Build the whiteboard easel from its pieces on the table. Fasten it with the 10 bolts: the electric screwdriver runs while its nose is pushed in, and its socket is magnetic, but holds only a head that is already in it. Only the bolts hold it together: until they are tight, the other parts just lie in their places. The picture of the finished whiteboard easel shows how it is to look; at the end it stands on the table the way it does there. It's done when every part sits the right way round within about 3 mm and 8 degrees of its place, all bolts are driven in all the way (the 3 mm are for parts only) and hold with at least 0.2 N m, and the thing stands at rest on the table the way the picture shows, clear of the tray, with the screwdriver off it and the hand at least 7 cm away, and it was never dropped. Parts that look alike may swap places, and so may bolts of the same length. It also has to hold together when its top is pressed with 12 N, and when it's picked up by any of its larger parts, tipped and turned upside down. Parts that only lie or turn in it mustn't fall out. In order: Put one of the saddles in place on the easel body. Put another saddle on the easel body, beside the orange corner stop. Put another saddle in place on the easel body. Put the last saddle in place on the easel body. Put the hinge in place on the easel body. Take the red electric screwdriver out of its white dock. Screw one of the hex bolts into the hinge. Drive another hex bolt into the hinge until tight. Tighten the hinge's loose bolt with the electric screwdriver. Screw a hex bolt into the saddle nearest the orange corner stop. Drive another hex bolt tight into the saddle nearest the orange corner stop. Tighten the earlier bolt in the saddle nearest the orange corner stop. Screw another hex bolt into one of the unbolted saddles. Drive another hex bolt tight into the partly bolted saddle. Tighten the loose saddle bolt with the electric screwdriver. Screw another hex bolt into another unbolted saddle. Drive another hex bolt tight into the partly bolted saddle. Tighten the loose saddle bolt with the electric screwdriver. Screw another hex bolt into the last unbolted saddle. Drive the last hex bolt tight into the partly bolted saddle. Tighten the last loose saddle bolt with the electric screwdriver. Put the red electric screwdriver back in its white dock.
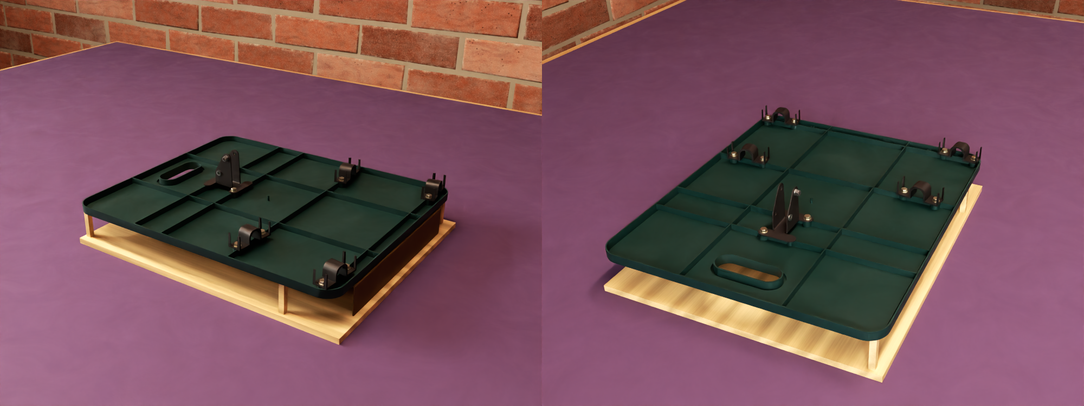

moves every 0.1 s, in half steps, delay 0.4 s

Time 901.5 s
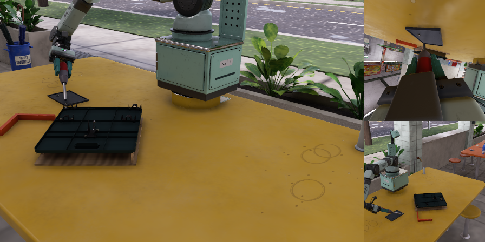C523 R386599595525549417581536546035e426513624

R500500496
R500500496
R502498497
hold
R501498498
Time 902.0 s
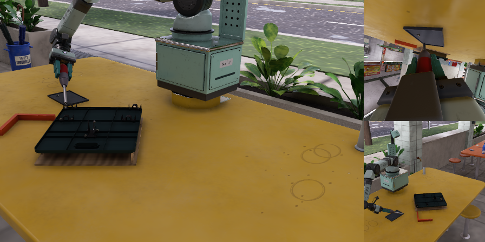C523 R386600592525549417581536546035e426513623

hold
R501500498497496505500
R501500498494490517500
R502498501490484527500
R500498500490482531500
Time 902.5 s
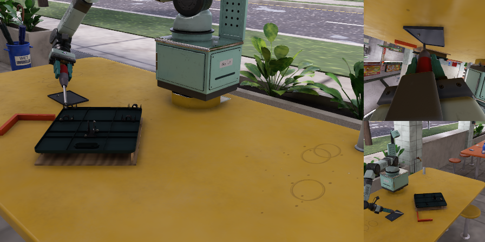C523 R387600591525549417581536546035e426513623

R500498500490482531500
R500498500490482531500
R500500500489482529500
R500500500489482529500
R500498500493490519500
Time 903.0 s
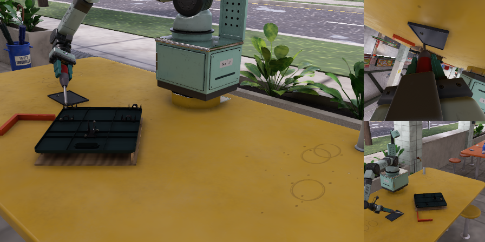C523 R387600591525549417565555552035e427513625

R500498500500504496500
R500498500508514476500
R500500500510518469500
R500498500510518469500
R500498500508518468500
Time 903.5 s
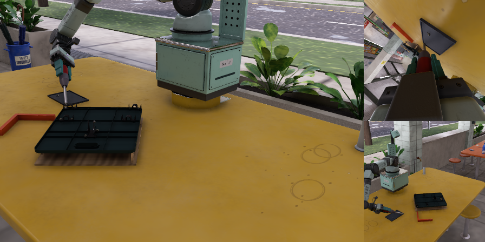C523 R387600591525549416545571555035e427513626

R498498499510518469500
R500500500509518470500
R500500500509518470500
R500500500508518468500
R500498500510518469500
